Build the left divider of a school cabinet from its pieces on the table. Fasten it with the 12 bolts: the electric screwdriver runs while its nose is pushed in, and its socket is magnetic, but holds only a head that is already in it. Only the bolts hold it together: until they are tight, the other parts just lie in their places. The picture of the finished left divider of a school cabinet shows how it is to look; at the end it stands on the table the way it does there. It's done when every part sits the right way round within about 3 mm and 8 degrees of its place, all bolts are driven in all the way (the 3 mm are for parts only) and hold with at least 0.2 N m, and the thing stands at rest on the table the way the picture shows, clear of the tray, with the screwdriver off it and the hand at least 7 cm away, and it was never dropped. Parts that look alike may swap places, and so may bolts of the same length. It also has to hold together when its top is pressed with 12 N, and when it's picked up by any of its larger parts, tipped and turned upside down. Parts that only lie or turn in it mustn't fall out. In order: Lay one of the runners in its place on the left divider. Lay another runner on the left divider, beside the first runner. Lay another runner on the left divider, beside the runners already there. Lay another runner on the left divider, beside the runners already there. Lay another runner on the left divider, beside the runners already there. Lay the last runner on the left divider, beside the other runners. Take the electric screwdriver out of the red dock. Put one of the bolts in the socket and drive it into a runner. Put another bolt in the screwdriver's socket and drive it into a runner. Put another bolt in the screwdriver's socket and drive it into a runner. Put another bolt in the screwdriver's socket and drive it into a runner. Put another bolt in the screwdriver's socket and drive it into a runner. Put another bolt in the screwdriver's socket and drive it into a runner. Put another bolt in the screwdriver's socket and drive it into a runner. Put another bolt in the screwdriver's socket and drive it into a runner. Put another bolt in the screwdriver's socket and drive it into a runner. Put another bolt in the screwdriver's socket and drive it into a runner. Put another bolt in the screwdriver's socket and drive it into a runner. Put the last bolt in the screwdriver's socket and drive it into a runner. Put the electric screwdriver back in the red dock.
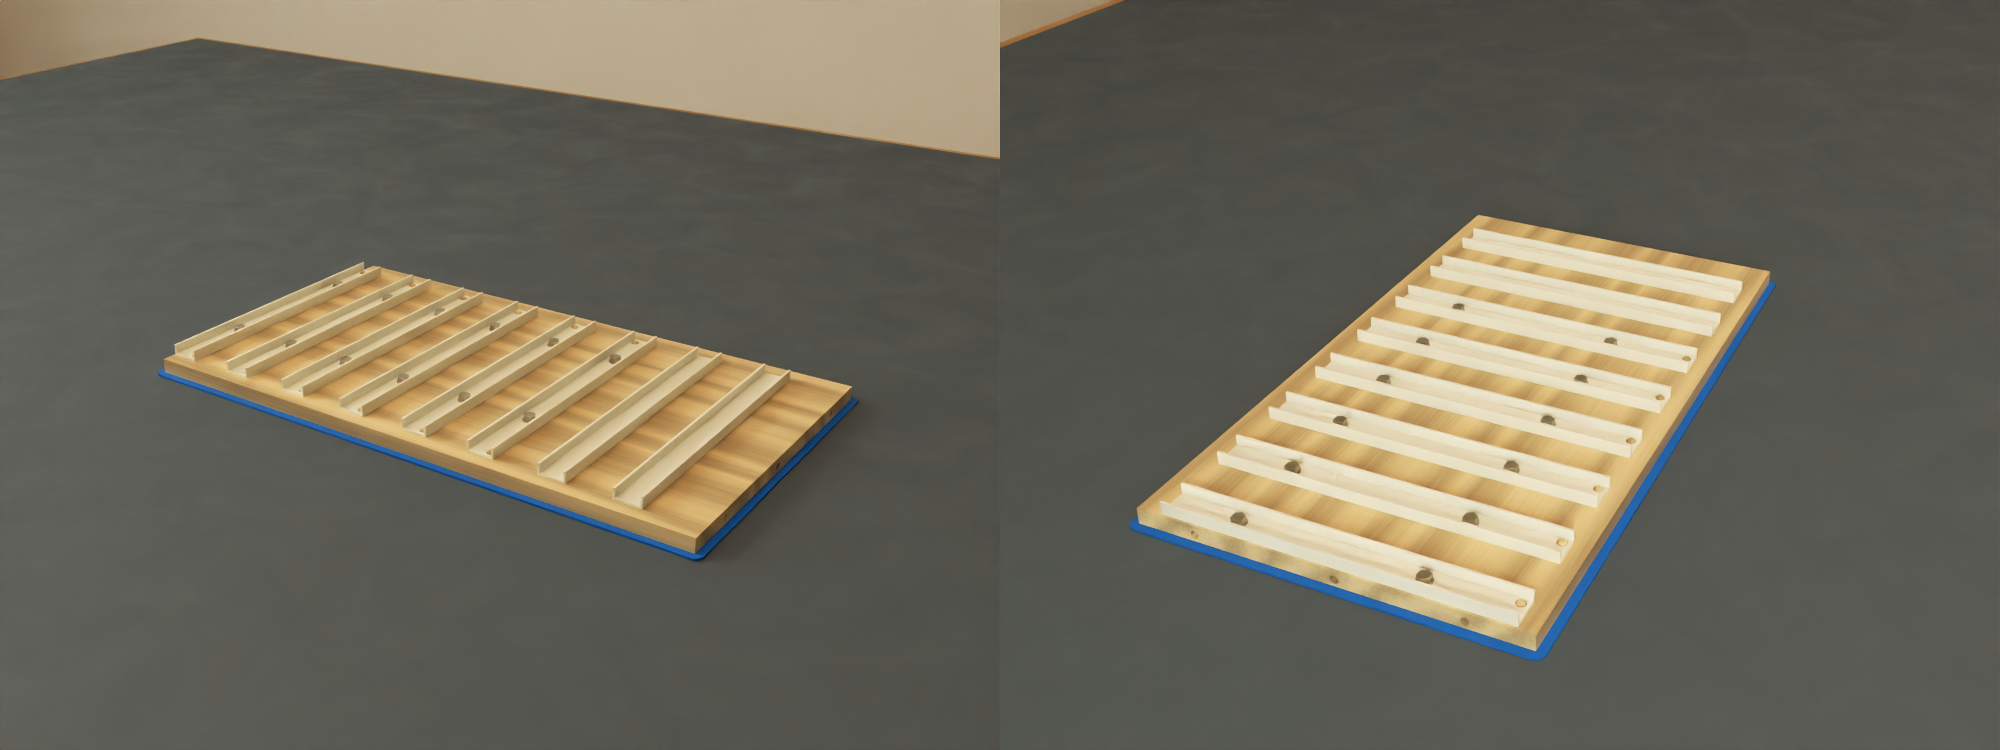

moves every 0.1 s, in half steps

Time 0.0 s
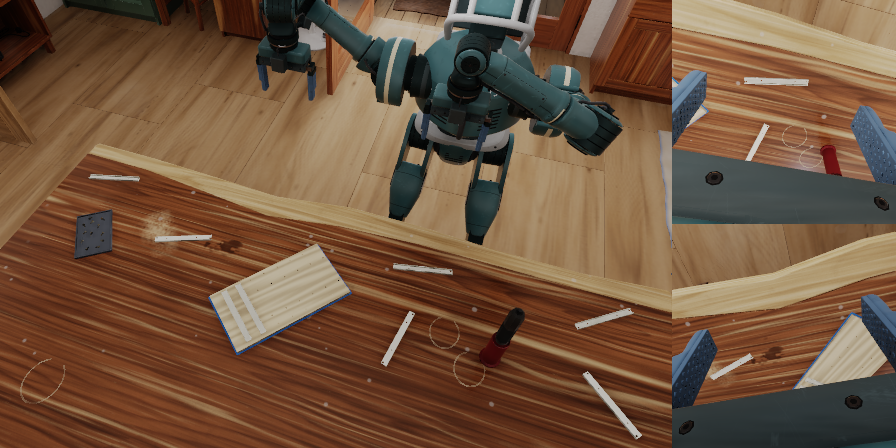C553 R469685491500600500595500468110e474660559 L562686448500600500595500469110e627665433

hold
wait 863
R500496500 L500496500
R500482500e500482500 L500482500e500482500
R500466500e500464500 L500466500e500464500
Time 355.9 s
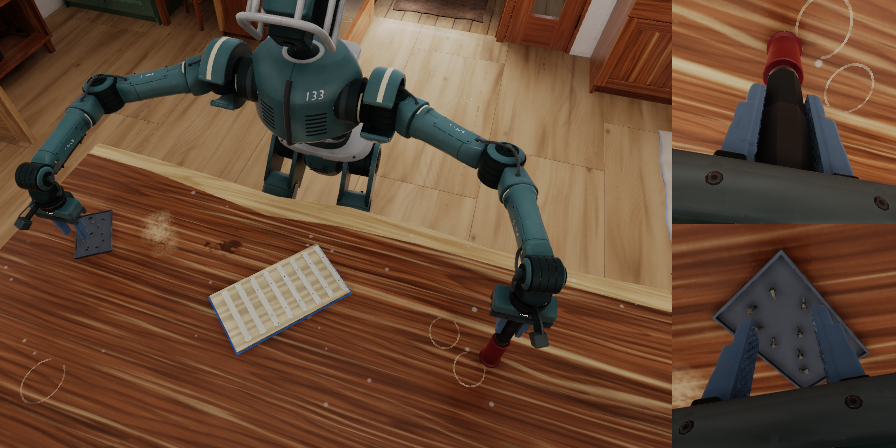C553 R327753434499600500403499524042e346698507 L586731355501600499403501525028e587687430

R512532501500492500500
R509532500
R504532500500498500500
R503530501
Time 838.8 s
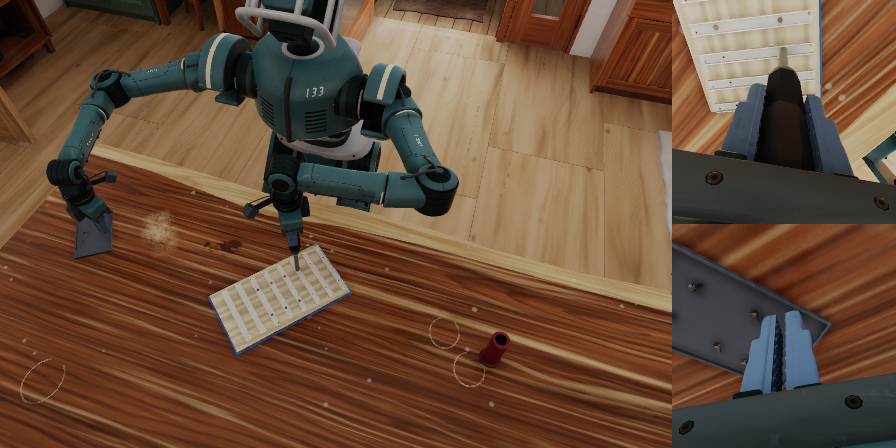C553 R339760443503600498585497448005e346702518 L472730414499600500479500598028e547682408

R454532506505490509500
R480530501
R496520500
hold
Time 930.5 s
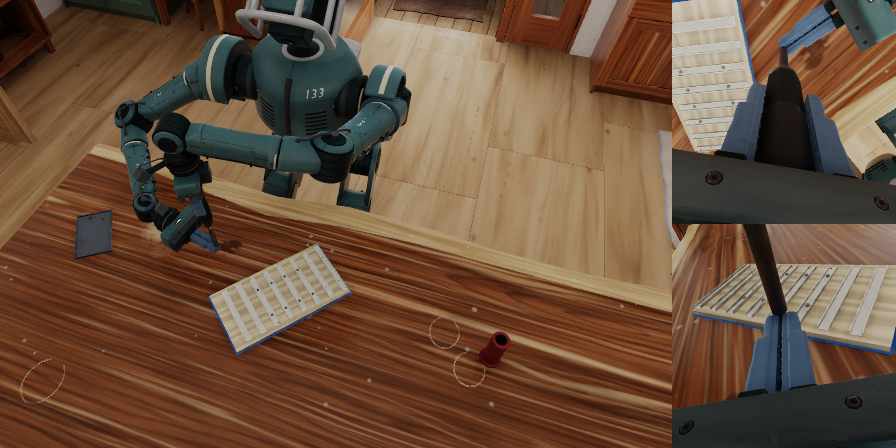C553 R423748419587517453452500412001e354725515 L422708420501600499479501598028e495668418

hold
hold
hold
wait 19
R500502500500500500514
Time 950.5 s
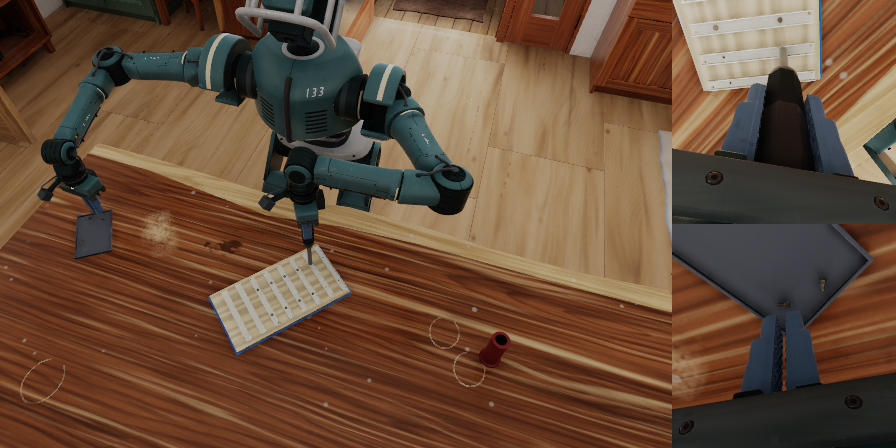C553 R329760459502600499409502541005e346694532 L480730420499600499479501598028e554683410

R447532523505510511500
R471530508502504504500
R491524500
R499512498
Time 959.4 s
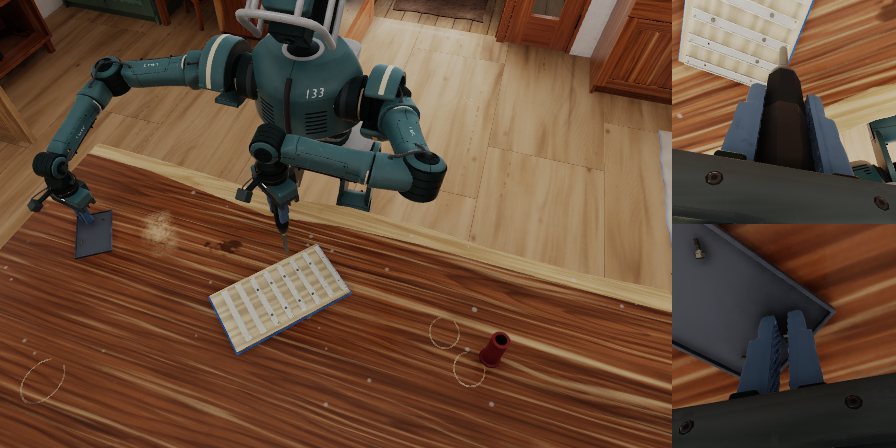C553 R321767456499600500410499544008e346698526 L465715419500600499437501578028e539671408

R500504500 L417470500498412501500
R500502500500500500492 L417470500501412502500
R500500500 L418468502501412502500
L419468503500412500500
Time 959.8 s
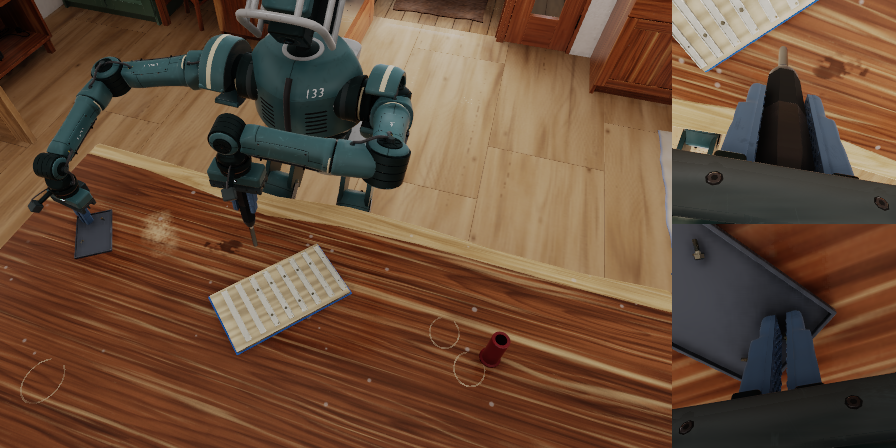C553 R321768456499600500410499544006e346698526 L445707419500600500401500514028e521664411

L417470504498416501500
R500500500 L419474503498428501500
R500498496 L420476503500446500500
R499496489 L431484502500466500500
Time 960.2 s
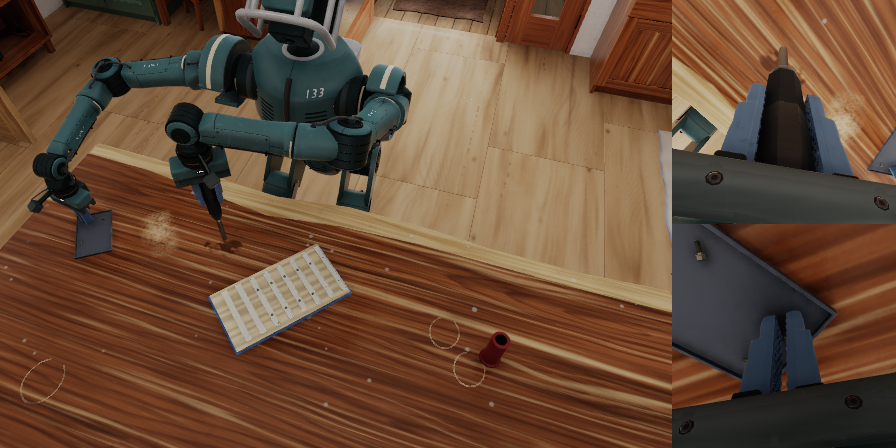C553 R321767456499600500410499544006e346698526 L427702419501600500406501466028e503659418

R498498483 L453500500
R499500480 L475508499
R499502485 L490506498
R500502491
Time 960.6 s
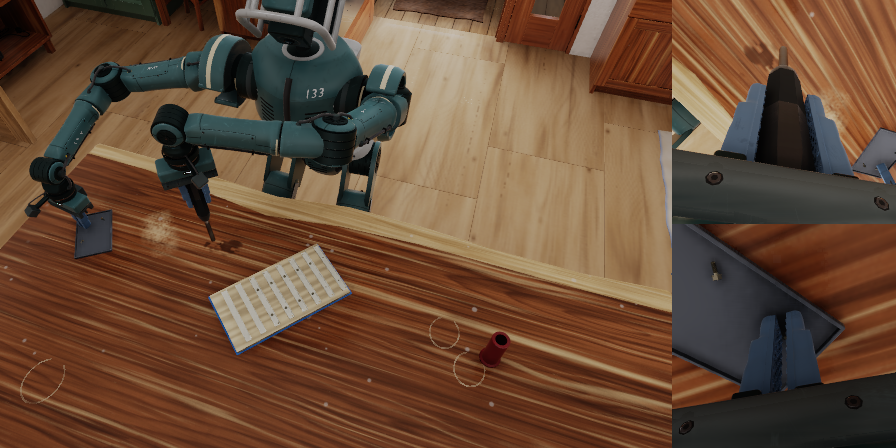C553 R321767452499600500410499544006e346700523 L422703419500600499407500463028e496660421

hold
R499500498500500500515
R500500500500500500504
hold
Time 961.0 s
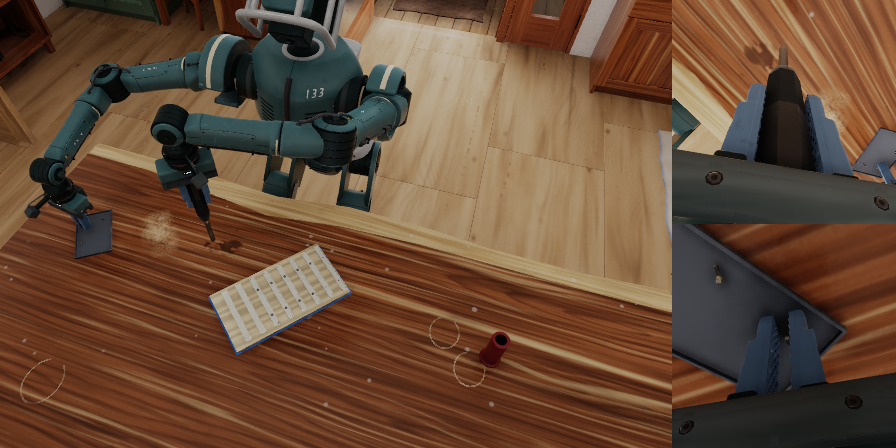C553 R321768452499600500410499544010e346700522 L422703419500600499407500463028e496660421

hold
hold
R502500504
R504500507
R506500512
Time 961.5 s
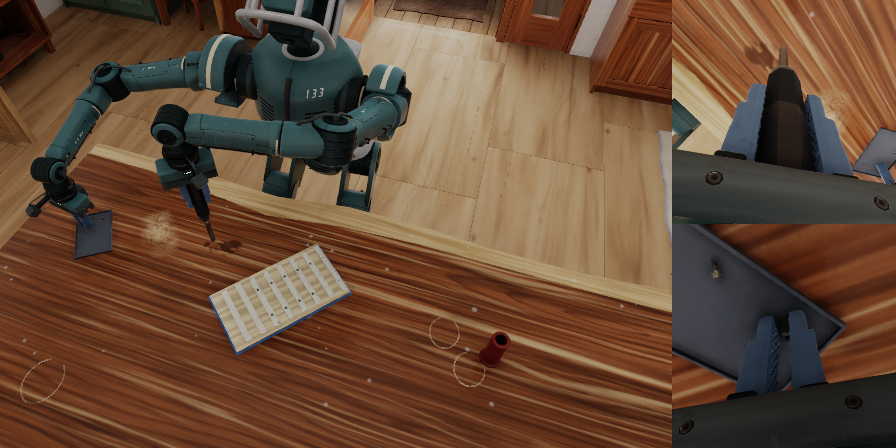C553 R321768453499600500410499544010e346700523 L422703419500600499407500463028e496660421

R510500515
R510500515
R507502514
R505502511
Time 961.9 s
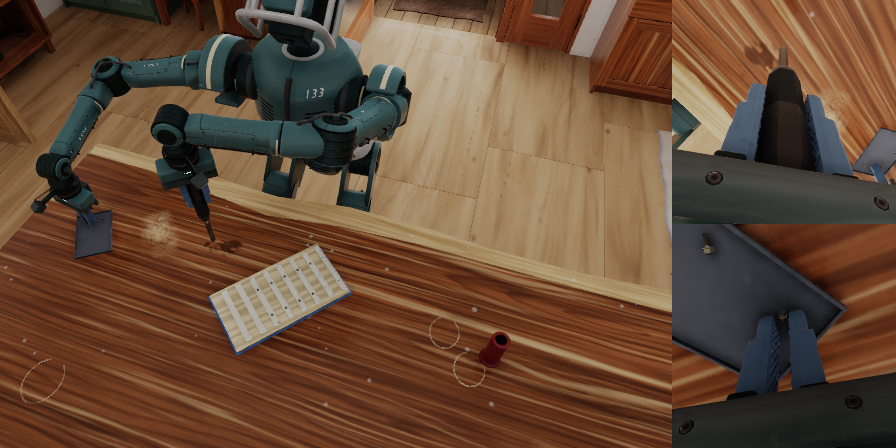C553 R323768456499600500410499544010e346698526 L422703419500600499407500463028e496660421

hold
R499500503
hold
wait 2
L501498502501498502500
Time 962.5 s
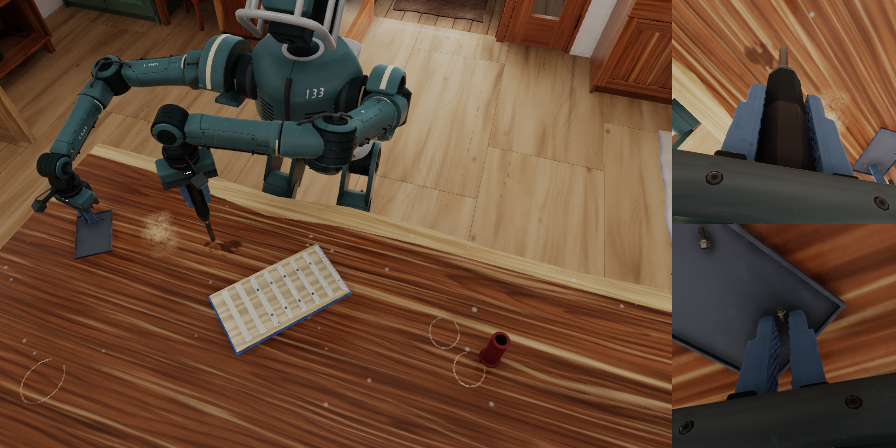C553 R323768456499600500410499544010e346698527 L422703419500600499407500463028e496660421

hold
L500498500500500500500
hold
hold
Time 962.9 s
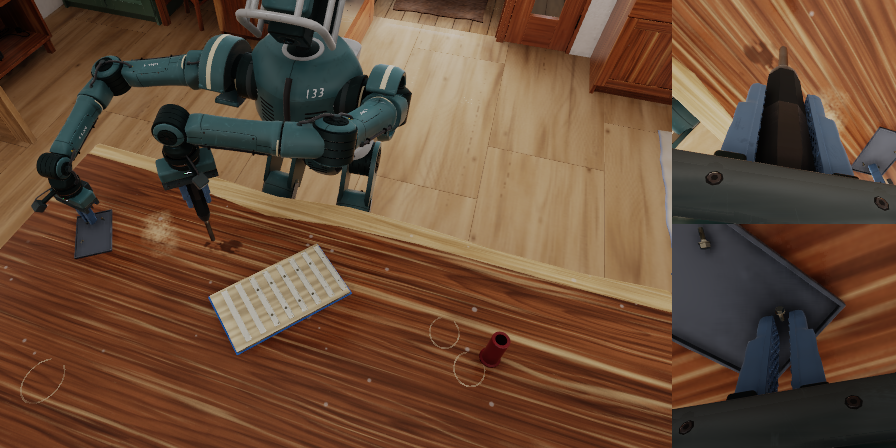C553 R323768457499600500410499544010e346698527 L422703419500600500407500463028e497660420

hold
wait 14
R500500500500500500503
R500502500500500500503
R502502499500500500495
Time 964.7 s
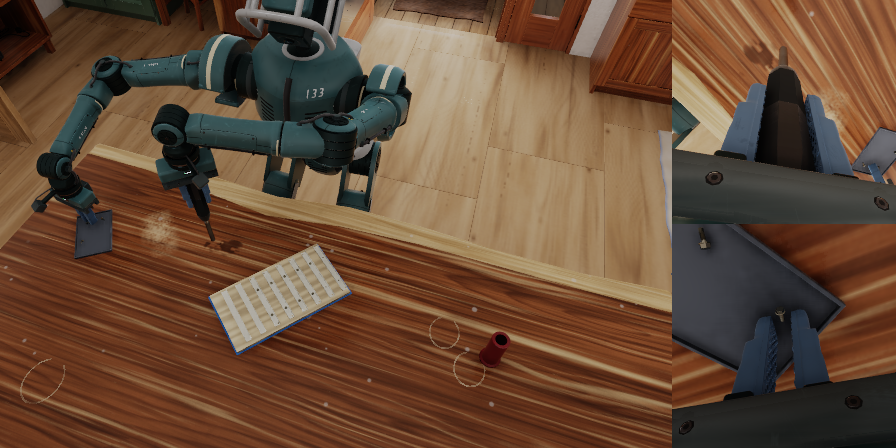C553 R323768456499600500410499544013e346698527 L422703419500600499407500463028e497660420

hold
R500502500500500500489
hold
hold
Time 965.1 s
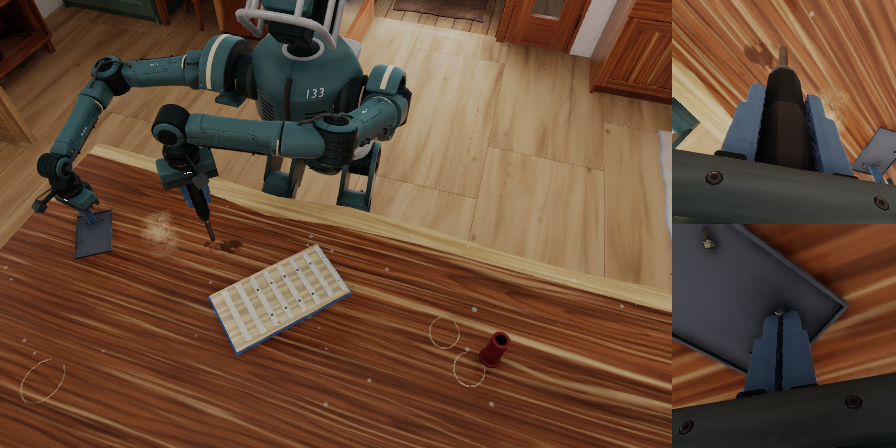C553 R323768456499600500410499544002e346698527 L422703419500600499407500463028e497660420

hold
hold
hold
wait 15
R501494502
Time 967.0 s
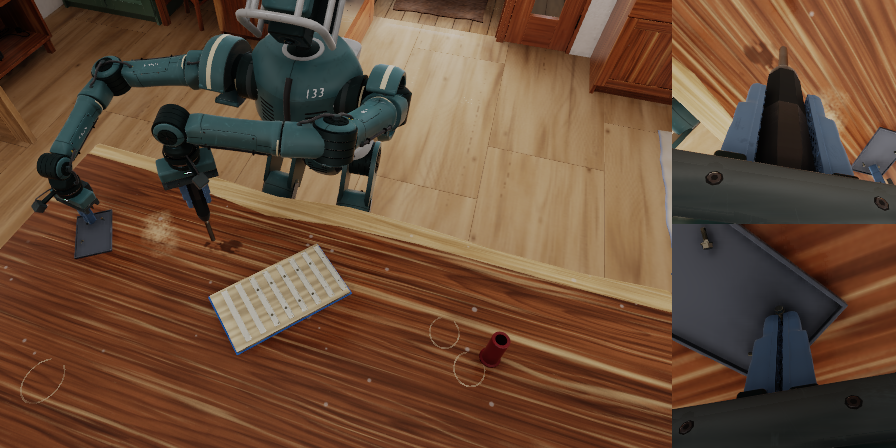C553 R323768456499600500410499544002e346698527 L422703419500600499407500463028e497660420

R501478502
R514462493498496496500
R544454480495490491500
R570458473491482487500
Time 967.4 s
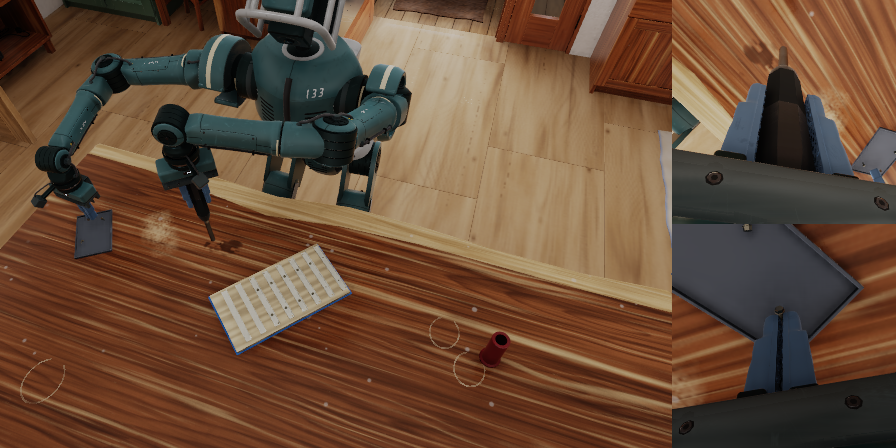C553 R330760454503600498408504540002e346697528 L422703419500600499407500463028e497660420

R588468466485472480500
R598476463479464472500
R604480462472456467500
R605478460465452466500
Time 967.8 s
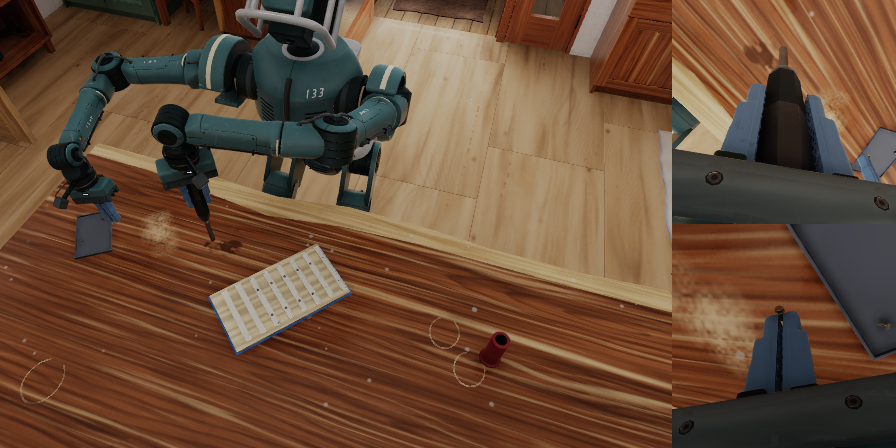C553 R351754446526595485404527509002e346696529 L422703419500600499407500463028e497660420

R605480460461452468500
R604480458457452468500
R603482456451456471500
R603484456448458473500
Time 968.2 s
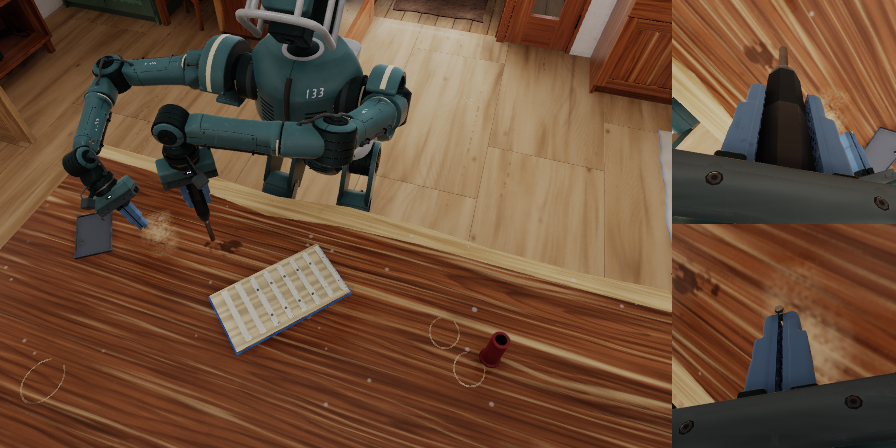C553 R374750437554579470417543464002e346698529 L422703419500600499407500463028e497660420

R603488461444460475500
R604492462443464476500e503522487
R602492461439470477500
R599494461438474480500
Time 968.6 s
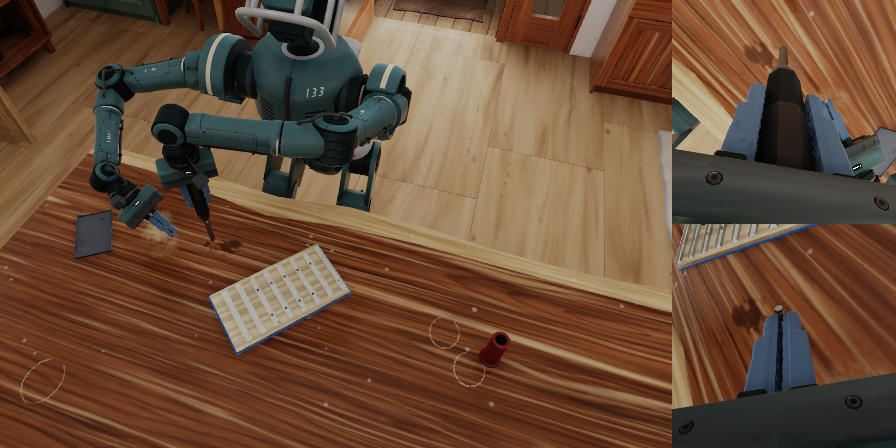C553 R397748429575552458438532428002e346703526 L422703419500600499407500463028e497659420

R599498461438476480500
R594500461442482483500
R588504462451488487500
R574504469464494491500
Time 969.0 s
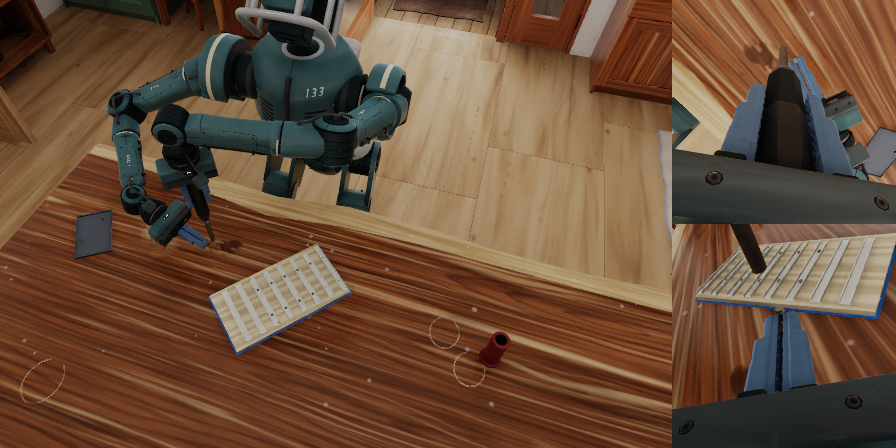C553 R417748421585524454451506413002e351719519 L422703419500600499407500463028e497659420

R552502478477496494500e517540476
R529500487487498496500
R513500495
hold
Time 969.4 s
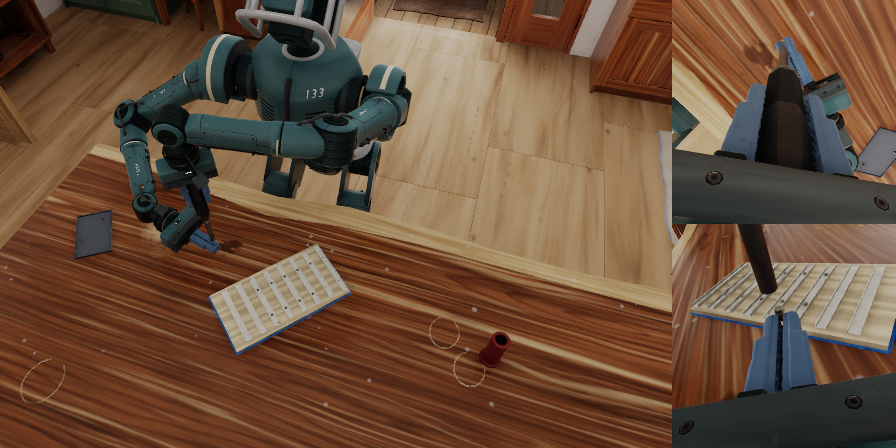C553 R423748419586518453452500412002e354725515 L422703419500600499407500463028e497660420

hold
hold
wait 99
L504504498
L505512497
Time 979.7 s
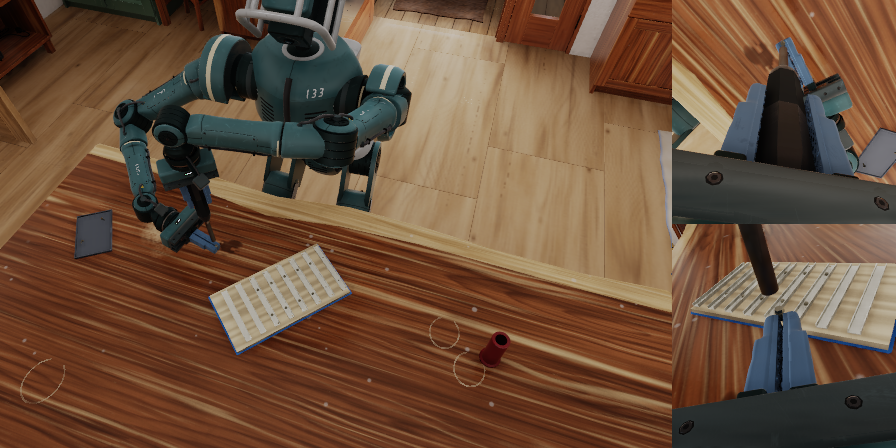C553 R423748419586518453452500412002e354725515 L422704419500600499407500463028e497660420

L505516497
L504514498
R500498500 L504510498
L504508498
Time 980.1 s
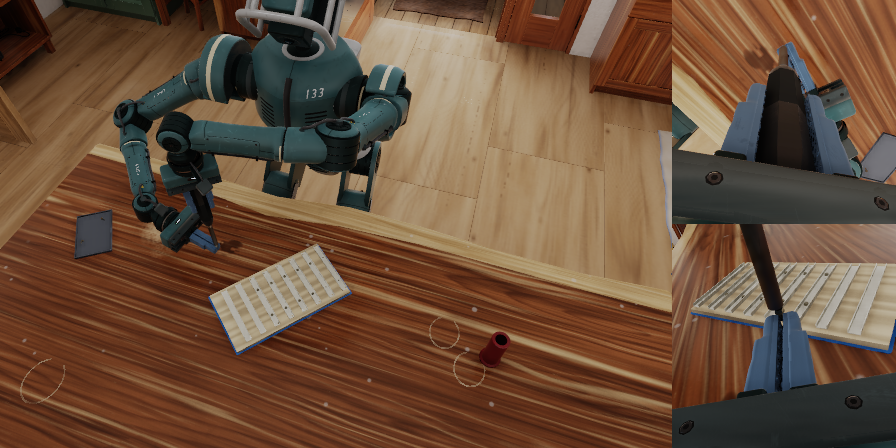C553 R423748419586518453452500412002e354725515 L423707419500600499407500463028e498662419

L502508499
L503506501
hold
hold
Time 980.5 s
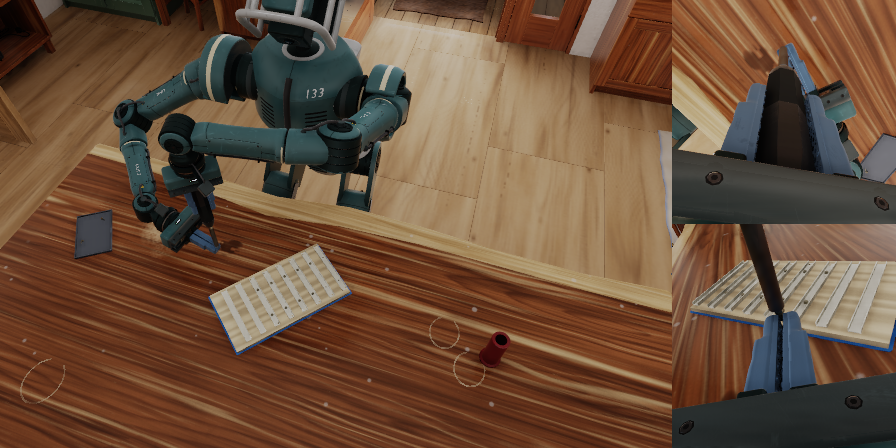C553 R423749419586519453452500412002e353724515 L424708418499600499407499463028e499662418

hold
hold
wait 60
L498504501
L497504499
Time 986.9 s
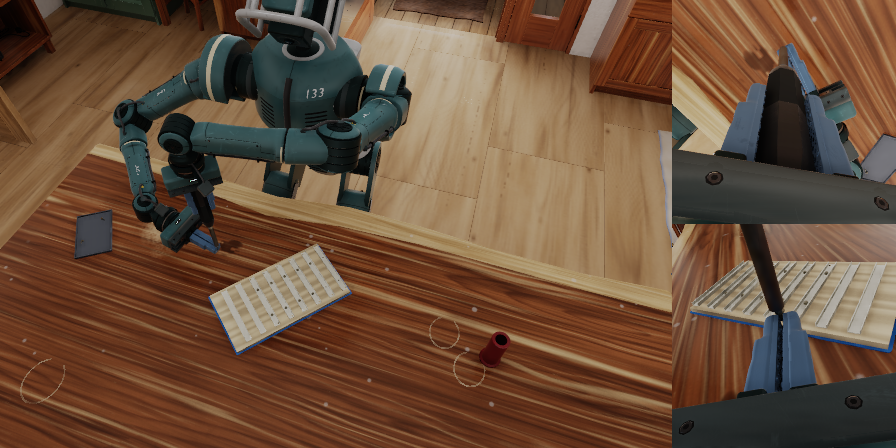C553 R423748419586518453452500412002e353724515 L423708418500600499407500463028e499662418

L495504498
L495504498
hold
hold
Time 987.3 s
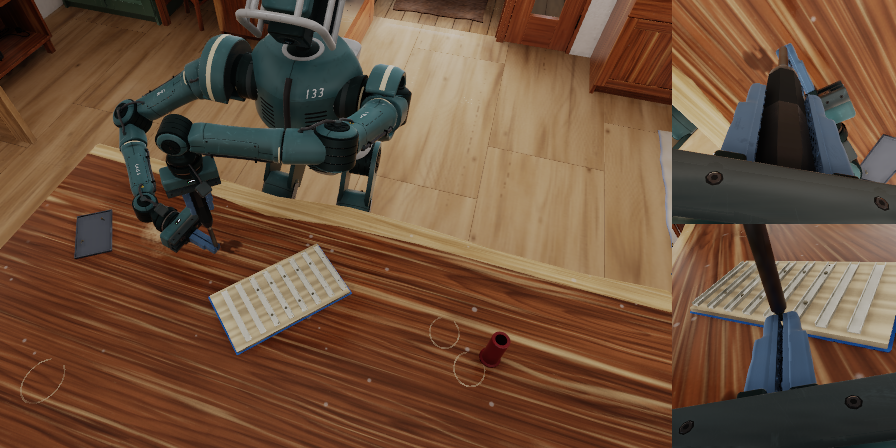C553 R423749419586518453452500412002e353724515 L423708418500600500407500463028e498662419

L501504502500510500500
L503504501500528500500
L503504501500550500500
L500502500500568500500
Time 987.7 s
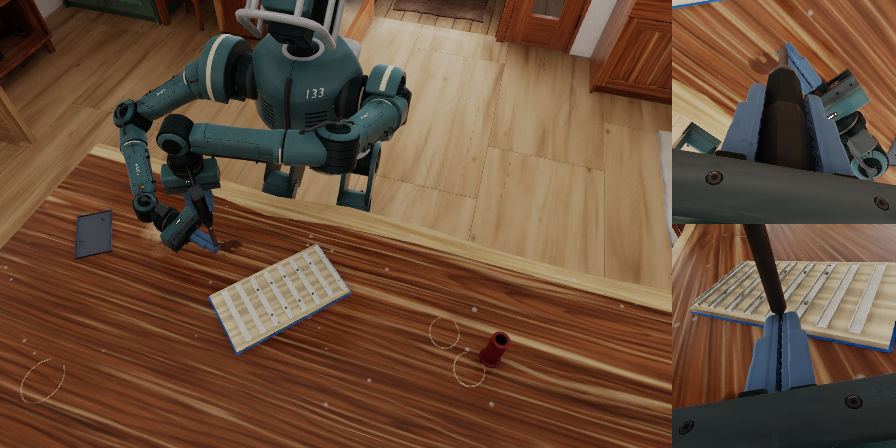C553 R423749419586518453452500412001e353724515 L423708418500600499401500489028e498663418

L499502498500578500500
L497502499500584500500
L496502500500588500500
L496502502500588500500
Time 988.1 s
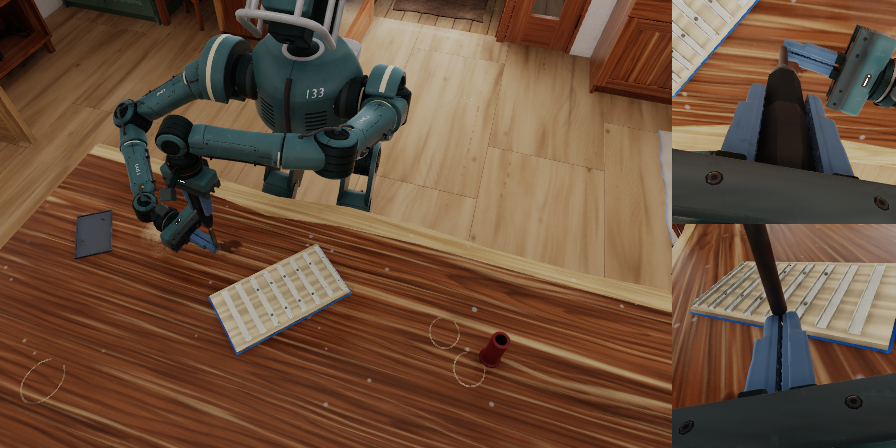C553 R423748419586518453452500412001e353724515 L422708418500600500414500550028e497665418

L498500501500588500500
L498500501500588500500
L498500501500584500500
L499500503498580501500
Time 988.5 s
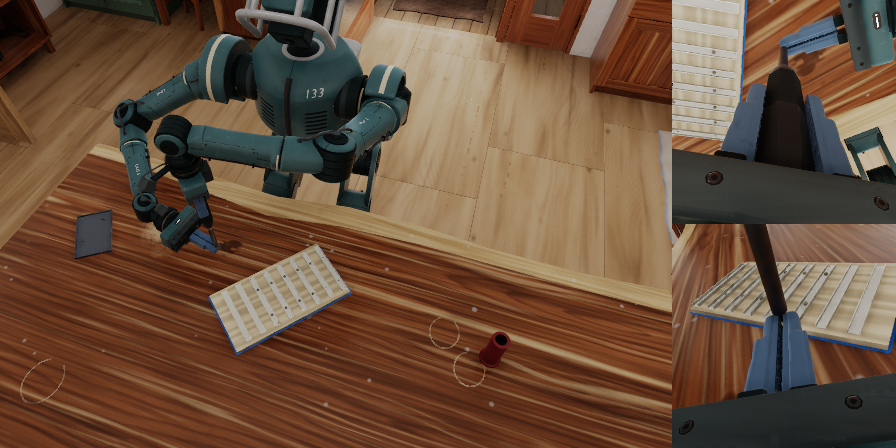C553 R423748419586518453452500412002e353724515 L422708419500600500461500592028e496667418

L499500503498558501500
L500500500500526500500
L500500500500506500500
hold
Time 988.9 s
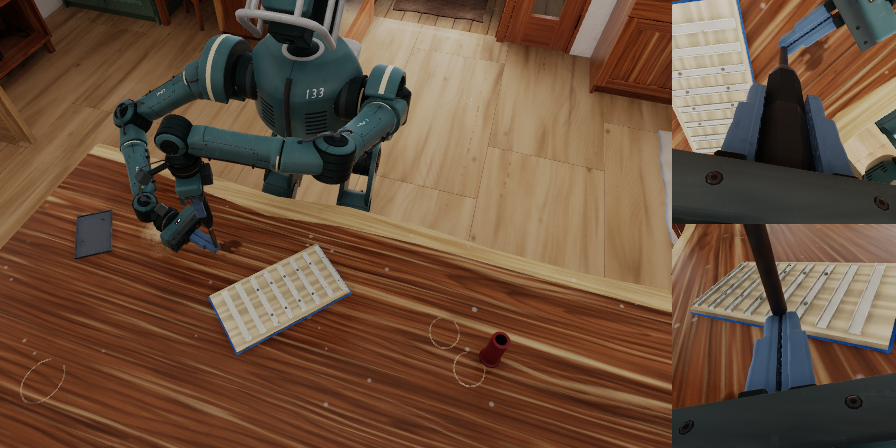C553 R423748419586518453452500412001e353724515 L422709419500600500480500598028e496668417

hold
hold
hold
hold
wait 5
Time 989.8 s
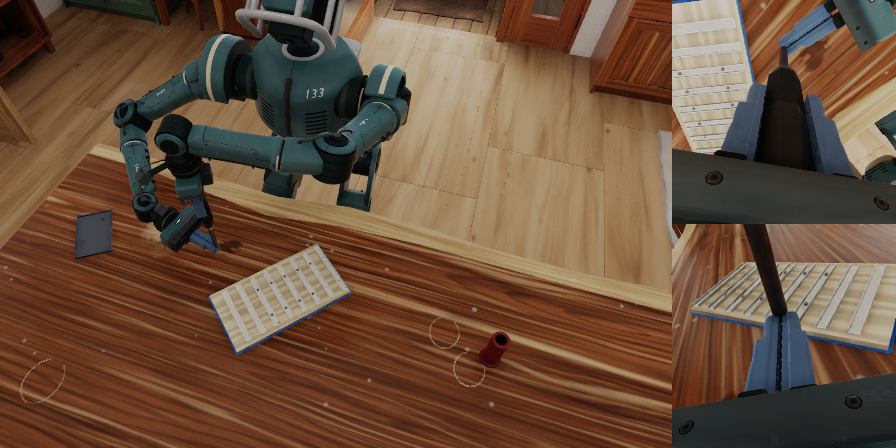C553 R423748419586518453452500412001e353724515 L422709419500600500479500598028e496668417

hold
hold
hold
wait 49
R500500500498500501514
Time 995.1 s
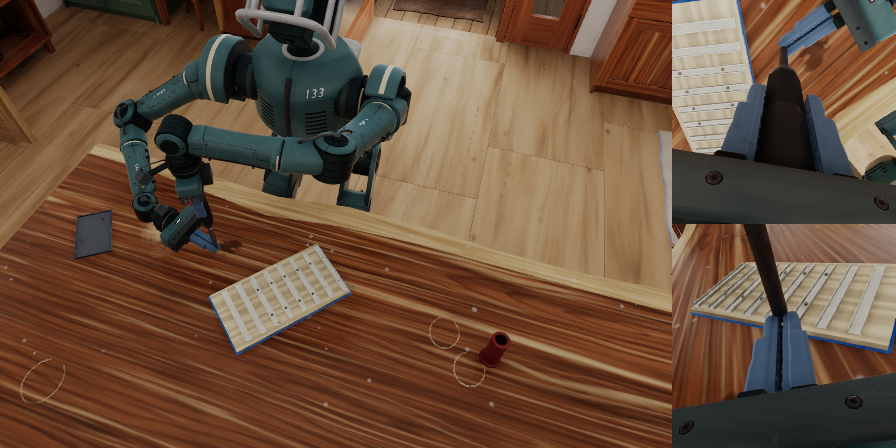C553 R423748419586518453452500412002e353725515 L422709419500600500479500598028e496668417

R500500500498500501506
R500500500500500500500 L500496500
L506484499
L521478498
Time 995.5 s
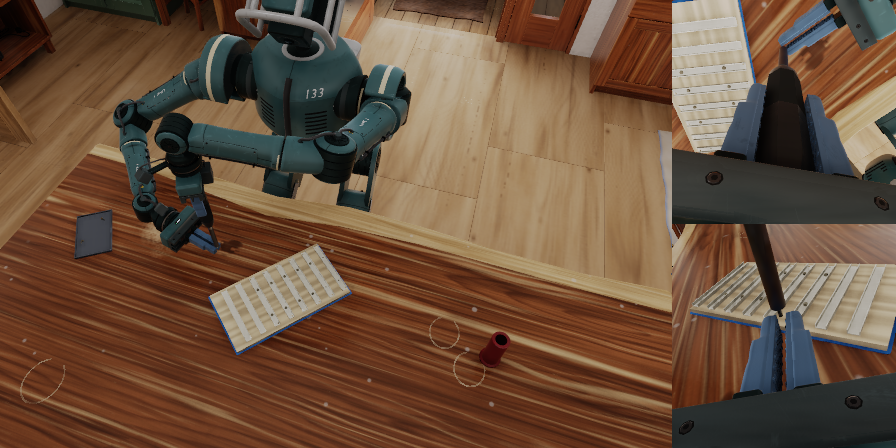C553 R423748419586518453452499412005e354725515 L423707419500600500479500598028e496668417

L548484489
L573498480
L585512477
L587520478
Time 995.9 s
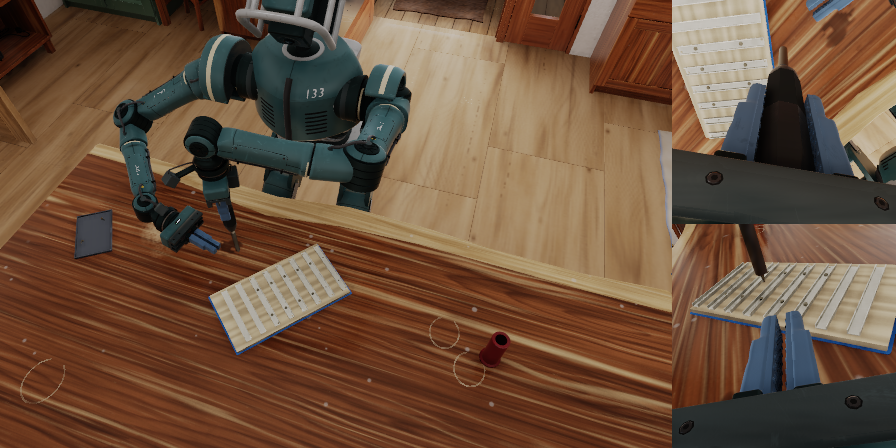C553 R423748419586518453452499412005e354725515 L436707416499600499479500598028e510668412

L591522476
L593520475
L594518477
L595518478
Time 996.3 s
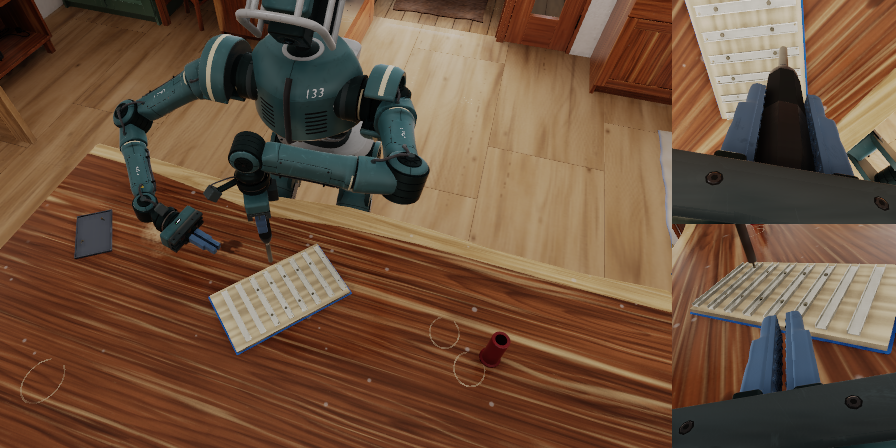C553 R423748419586518453452499412005e354725515 L459712410499600499479500598028e531672408

L594522481e593514502
L589524481
L586524479
L584524475
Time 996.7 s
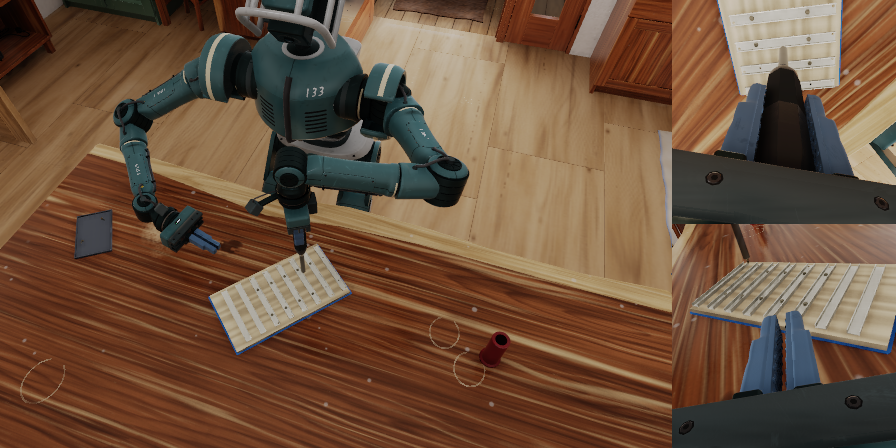C553 R423748419586518453452499412005e354724515 L479718406499600499479500598028e551676409

L579522475
L570522480
L545524488
L520520494
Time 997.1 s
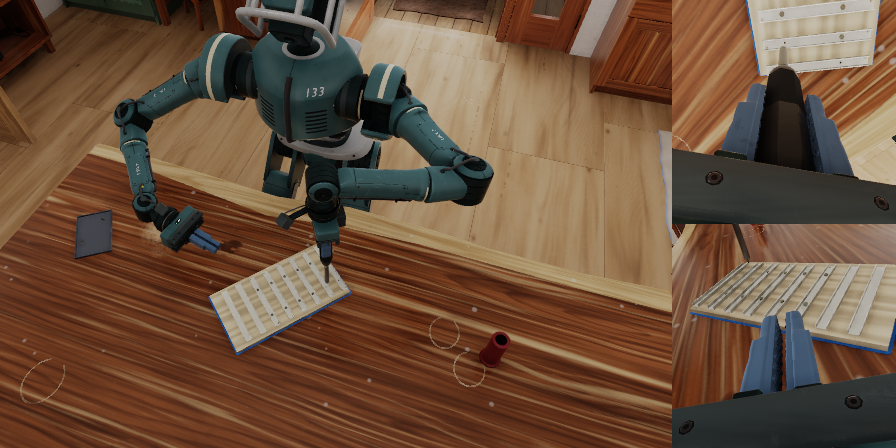C553 R423748419586518453452499412005e354724515 L491724402500600500479500598028e564681414

L505512497
hold
hold
hold
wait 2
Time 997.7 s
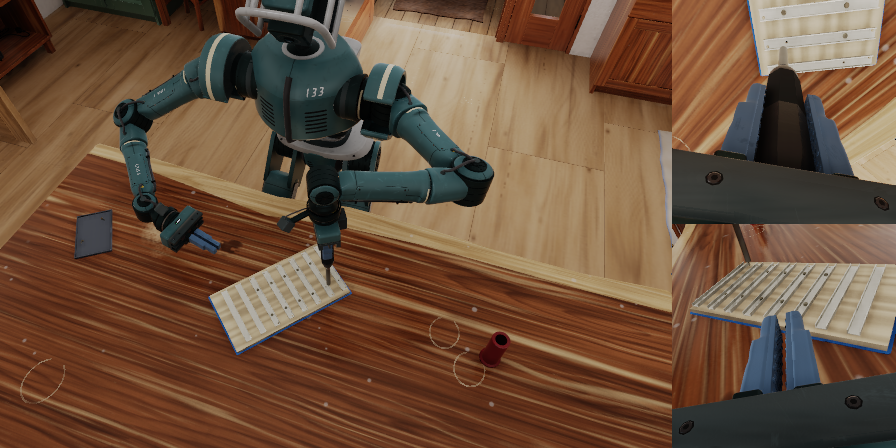C553 R423748419586518453452499412005e354724515 L492725402500600500479500598028e565682414

hold
hold
hold
hold
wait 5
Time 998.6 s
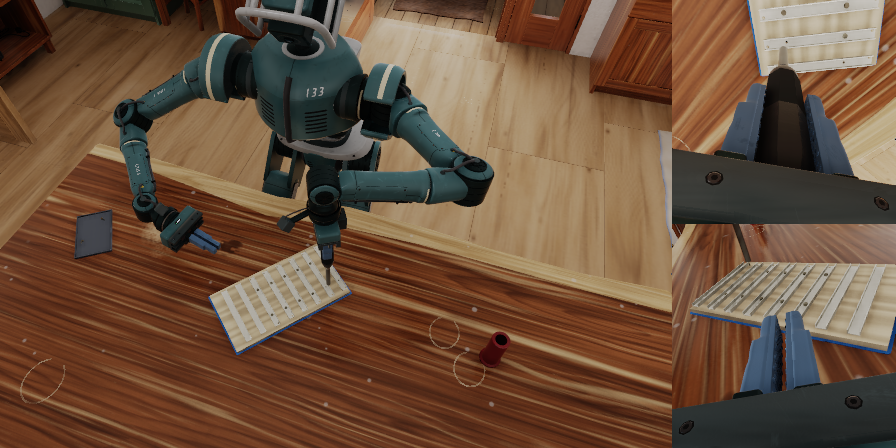C553 R423748419586518453452499412005e354724515 L492725402500600500479500598028e565681414

hold
hold
hold
hold
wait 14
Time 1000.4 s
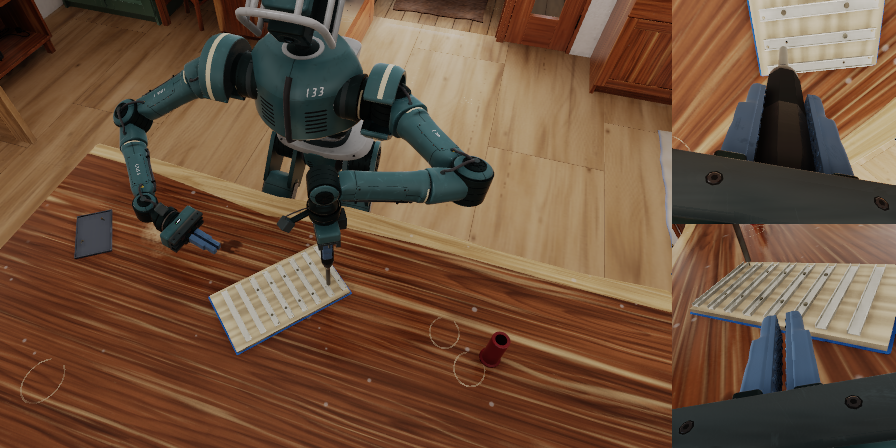C553 R423748419586518453452499412005e354724515 L492725402500600500479500598028e565681414

hold
hold
hold
hold
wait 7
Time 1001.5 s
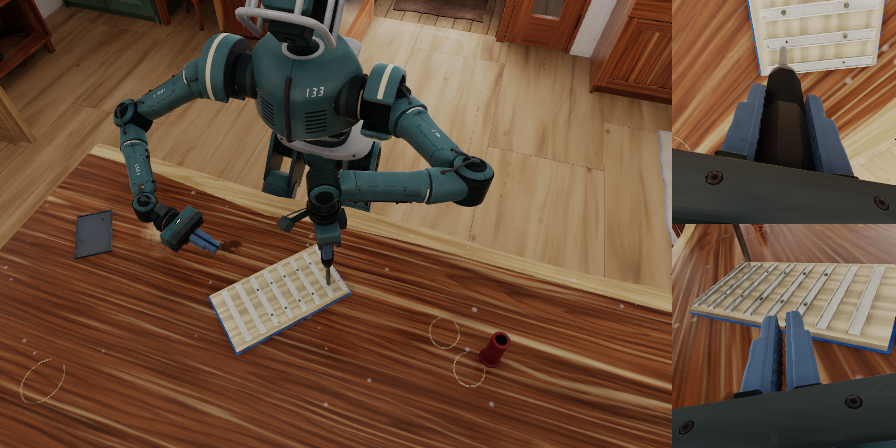C553 R423748419586518453452499412005e354724515 L492725402500600500479500598028e565681414

hold
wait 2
L496500502
L493504504
L493508504
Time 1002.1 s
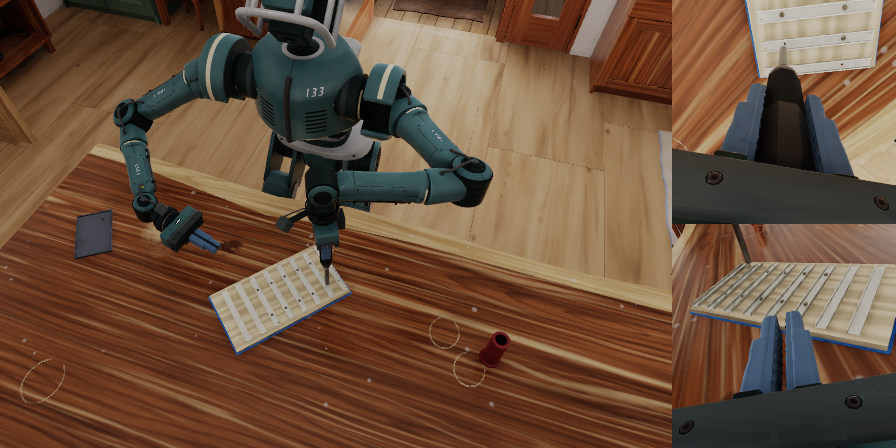C553 R423748419586518453452499412005e354724515 L491725402500600500479500598028e564682414

L496508505
L497506504
L499506503
L499506503
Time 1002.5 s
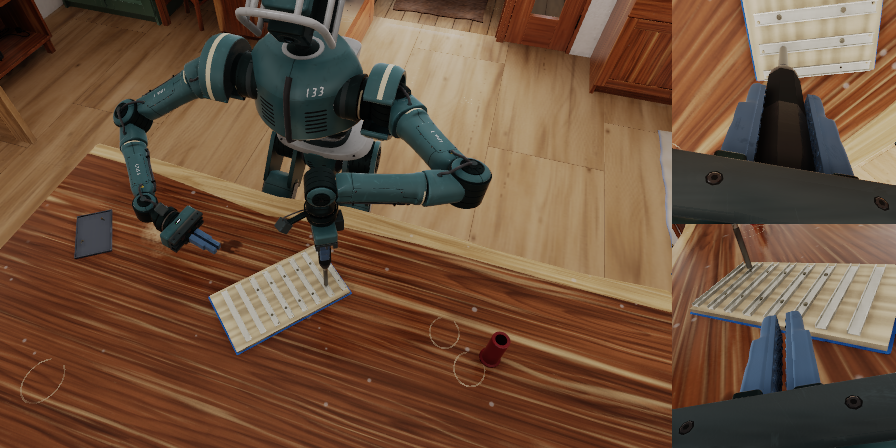C553 R423748419586518453452499412005e354724515 L490727403500600500479500598028e564682414

L499506503
L499504503
hold
L501504502
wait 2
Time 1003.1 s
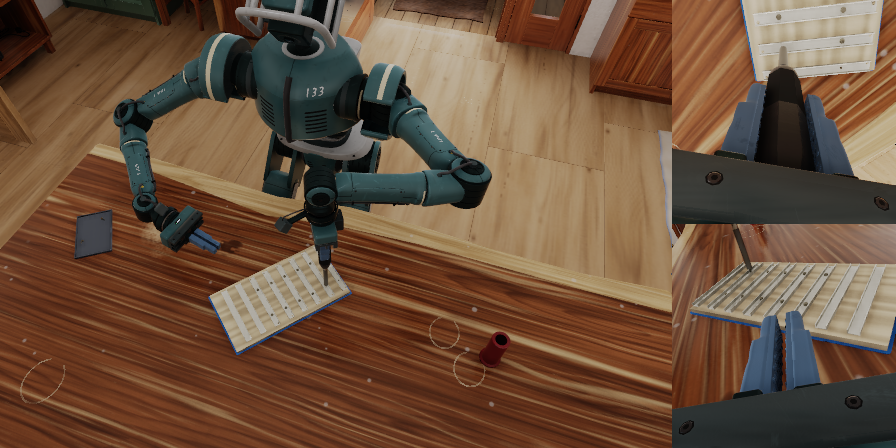C553 R423748419586518453452499412005e354724515 L490727403500600499479501598028e564683414

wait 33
L500504500
L499504498
L498502496
L499502494
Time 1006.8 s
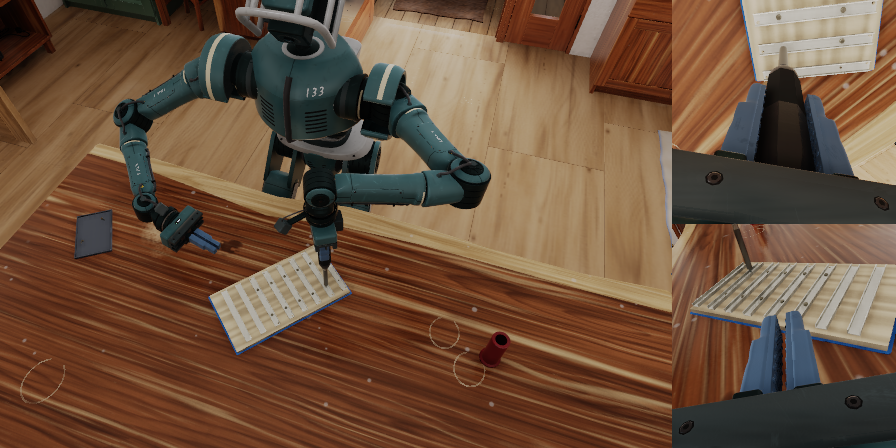C553 R423748419586518453452499412005e354724515 L490727402500600500479500598028e564683413

L499502494
L500504496
hold
hold
L498496501
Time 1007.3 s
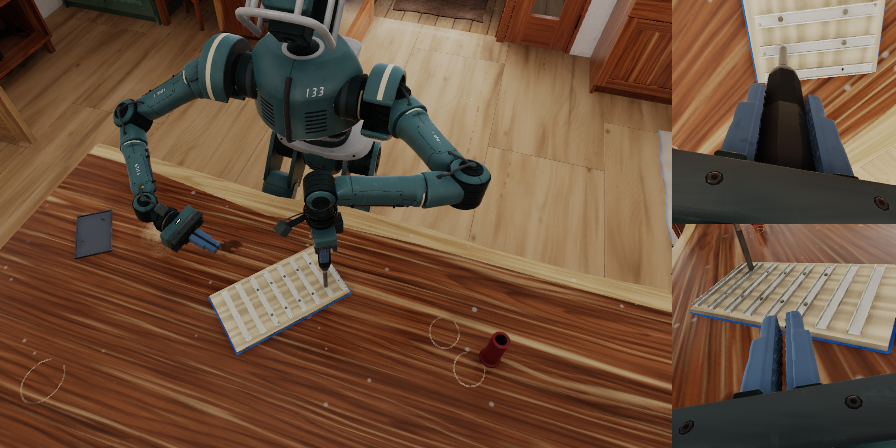C553 R423748419586518453452499412005e354724515 L490728402500600500479500598028e564683413

L499496503
L500498504
L501498502
hold
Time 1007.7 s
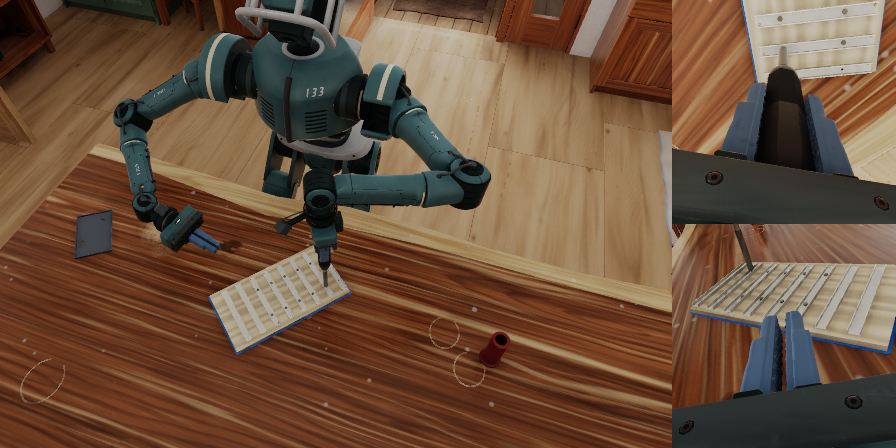C553 R423748419586518453452499412005e354724515 L490728402500600499479501598028e564683413

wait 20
L500500500
L500502500
L500504500
L501506502
